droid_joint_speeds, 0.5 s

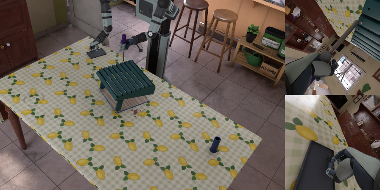R joints 104 4 22 99 50 19 51, 496 -238 14, 0 0 -100, 66 -75 0, 0, tips 15 33 90, 16 44 91, 6 38 53, -9 36 47. L joints 134 14 -5 113 -48 49 -140, 630 209 317, 94 34 -9, -34 94 7, 0, tips 30 -53 87, 17 -30 59, 5 -29 58, -8 -27 54. Torso joints 741. Base. Camera 1823 1338 1449, -58 -44 -69, -65 75 7

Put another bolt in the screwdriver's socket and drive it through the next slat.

[0.01, 0.00, 0.00, 0.00, 0.00, 0.00, 0.00, 1.00, 0.000, 0.000, 0.000, 0.000, 0.000, 0.000, 0.000, 0.000, 0.000, 0.000, 0.000, 0.000, 0.00, 0.00, 0.00, 0.00, 0.00, 0.00, 0.00, 1.00, 0.000, 0.000, 0.000, 0.000, 0.000, 0.000, -0.001, 0.000, -0.002, 0.000, 0.000, 0.000, 0.000, 0.000, 0.000, 0.000]
